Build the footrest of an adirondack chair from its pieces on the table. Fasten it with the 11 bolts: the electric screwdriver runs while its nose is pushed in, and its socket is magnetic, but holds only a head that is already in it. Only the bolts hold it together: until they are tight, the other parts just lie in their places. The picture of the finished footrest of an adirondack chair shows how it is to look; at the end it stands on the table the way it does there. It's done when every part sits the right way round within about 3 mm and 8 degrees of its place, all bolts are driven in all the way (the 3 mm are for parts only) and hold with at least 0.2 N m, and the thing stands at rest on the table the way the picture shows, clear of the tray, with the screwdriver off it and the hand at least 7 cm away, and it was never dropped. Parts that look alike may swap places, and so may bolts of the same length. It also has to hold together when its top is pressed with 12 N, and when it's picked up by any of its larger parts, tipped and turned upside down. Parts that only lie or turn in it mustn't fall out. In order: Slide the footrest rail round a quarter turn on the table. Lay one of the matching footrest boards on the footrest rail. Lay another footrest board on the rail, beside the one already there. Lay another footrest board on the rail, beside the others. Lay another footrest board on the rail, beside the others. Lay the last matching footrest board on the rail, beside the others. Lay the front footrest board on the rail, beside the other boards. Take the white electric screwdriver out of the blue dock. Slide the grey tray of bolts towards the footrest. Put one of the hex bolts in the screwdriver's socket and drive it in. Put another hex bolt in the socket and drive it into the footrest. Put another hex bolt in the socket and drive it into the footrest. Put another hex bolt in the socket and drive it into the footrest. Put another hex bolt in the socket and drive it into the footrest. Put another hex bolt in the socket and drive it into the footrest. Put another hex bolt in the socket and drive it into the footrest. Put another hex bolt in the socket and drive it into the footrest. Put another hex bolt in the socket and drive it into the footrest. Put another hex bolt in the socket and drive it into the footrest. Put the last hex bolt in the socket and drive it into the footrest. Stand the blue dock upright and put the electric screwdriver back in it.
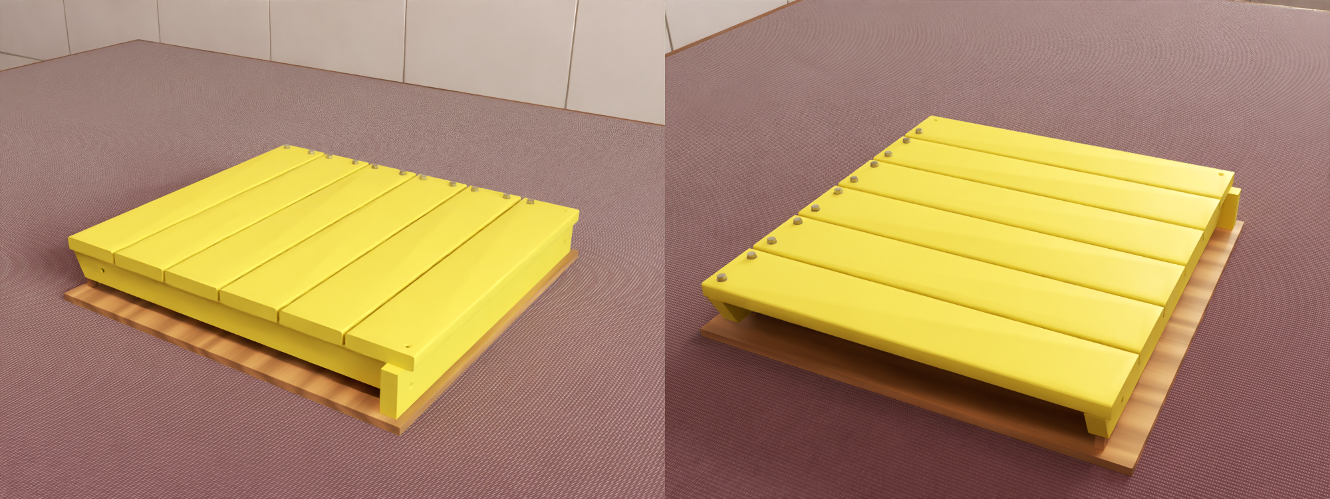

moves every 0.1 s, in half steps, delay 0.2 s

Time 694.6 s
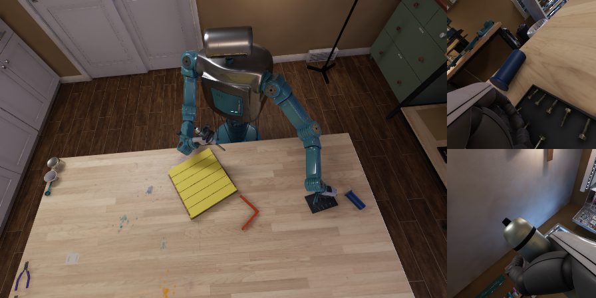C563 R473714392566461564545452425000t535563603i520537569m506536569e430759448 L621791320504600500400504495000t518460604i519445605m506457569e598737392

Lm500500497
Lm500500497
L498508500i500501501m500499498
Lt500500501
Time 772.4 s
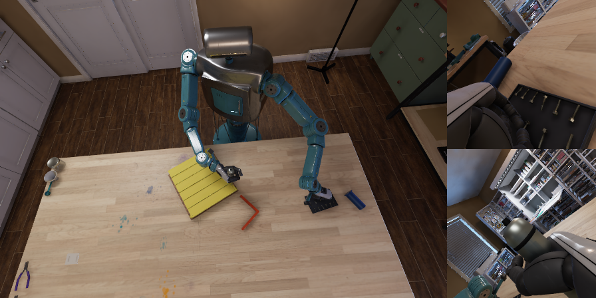C563 R510740339599500512512500401000t535563603i520537569m506536568e437734424 L614791317504600499401504511000t518461604i519445605m506456568e602729391

Lt500499500m501500497
L498508500500500500500t500498500m501500497
Lm500499498
Li500501501
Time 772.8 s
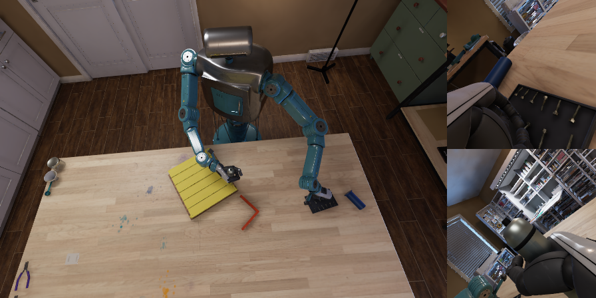C563 R510740339599500512512500401000t535563603i520537569m506536568e437734424 L614791317505600499401505511000t518460604i519446605m507456564e602729391

Lt500499501
Lt500500501i500500501m500500501
Lt500499500i500501500m500500502
Lt500498500i500502500m500500501
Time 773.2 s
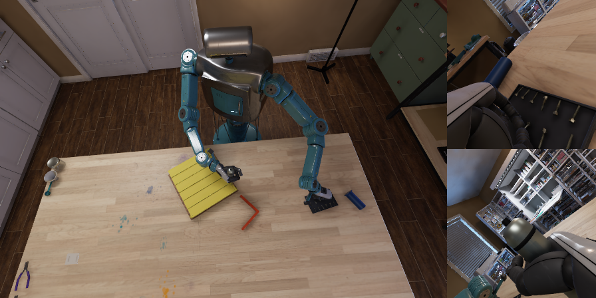C563 R510740339599500512512500401000t535563603i520537569m506536568e437734424 L614791317505600498401505511000t518460605i519446606m506456564e602729391

L500508500m500500499
hold
Lt500498499i500503499m500499499
hold
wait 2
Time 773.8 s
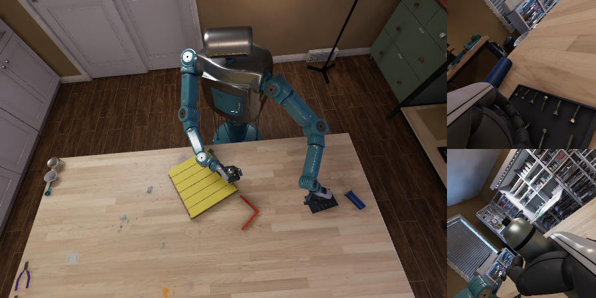C563 R510740339599500512512500401000t535563603i520537569m506536568e437734424 L614791317505600498401505511000t518460605i519446606m506455563e602729391

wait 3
Lm500500499
hold
Le466568516
Rm499510488
L504508506t500497499
Lt500498500i500501500m500500501
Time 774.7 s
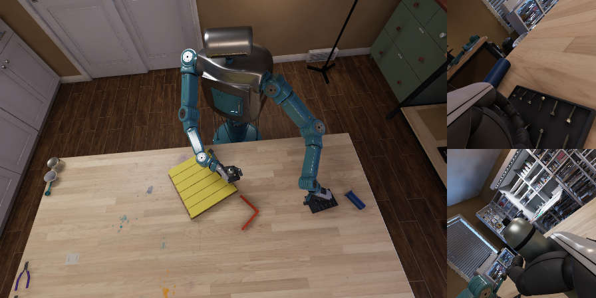C563 R510740338599500512512500401000t535563603i520537569m505536568e437734424 L613791317504600498401504511000t518460605i519446606m506455562e599736393

Lm500501502
Lm500501503
Rm500510488
hold
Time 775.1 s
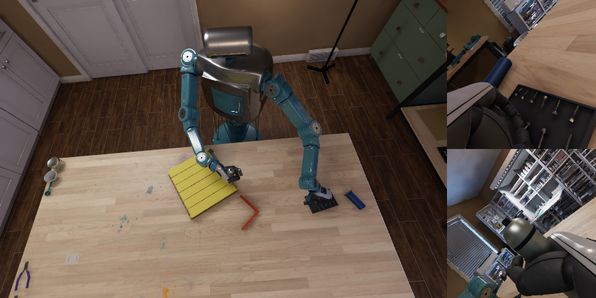C563 R510740339599499512512500401000t535563603i520537569m505536568e437734424 L613791317505600499401505511000t518460605i519446606m506456564e598737393

Lm500500501
hold
hold
hold
hold
Rm501510488
hold
hold
hold
hold
hold
Rm500510488
hold
hold
hold
Rm499510488
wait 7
Rm500510488
hold
hold
hold
hold
hold
hold
Rm501510488
R498504498502500500500 L500502500
R498498498502500502500i501509489 L500498500
R498496500 L502490500
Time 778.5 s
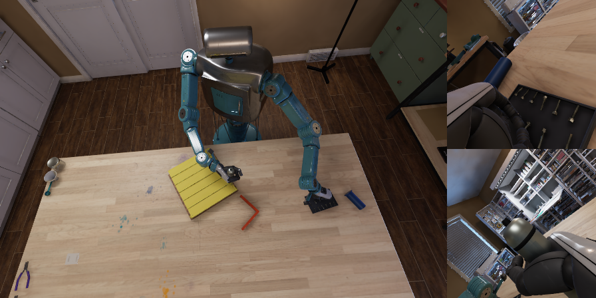C563 R510740339599500512512500401000t535563603i520537569m506536568e437734424 L613791317505600499401505511000t518460605i519446606m506456566e598737393

R498492500500502500500e488494498 L502480500i500502500
R498484500m500510488 L498468500
R498472500e482484494 L492460502500502502500t500497499i500503499
R498464504500500498500 L482456504500508510500i501504498m500500499
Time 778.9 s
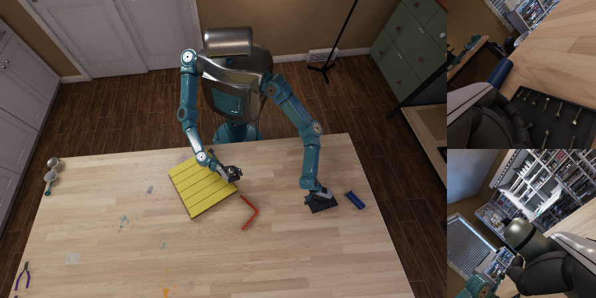C563 R510739338599501512512501401000t535563603i520537569m506536569e434733424 L614788317504600499401504511000t518459605i519446607m506456566e600736393

R498460508498500496500i501508488e474488498 L468460506502514516500t501496498m500499498
R496456514498500492500m500510488 L452468506502518524500
R492450520498500488500 L436480507502524534500m500499498
R490448528496500484500 L420490507504530540500t500496498
